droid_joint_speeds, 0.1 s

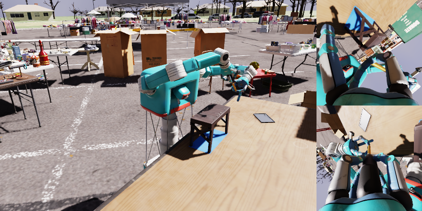R joints 116 37 -73 86 -55 58 42, 430 101 350, 1 66 -76, -84 -41 -36, 28, tips 0 -20 122, 21 0 123, 0 21 122, -20 0 122. L joints 55 78 -38 110 -41 59 34, 431 191 240, 0 -88 -47, 100 0 -1, 0, tips 0 4 111, 89 0 114, 0 -5 111, -89 0 114. Torso joints 339. Base. Camera 1070 -1144 722, -67 64 -38, 70 71 -2

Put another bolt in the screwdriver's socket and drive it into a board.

[0.00, 0.00, 0.00, 0.00, 0.00, 0.00, 0.00, 0.90, 0.000, 0.000, 0.000, 0.000, 0.000, 0.000, 0.000, 0.000, 0.000, 0.000, 0.000, 0.000, -0.13, 0.00, 0.00, -0.07, 0.01, 0.03, -0.17, 1.00, 0.000, 0.000, 0.000, 0.000, 0.000, 0.000, 0.000, 0.000, 0.000, 0.000, 0.000, 0.000, 0.000, 0.000, 0.000, 0.00]
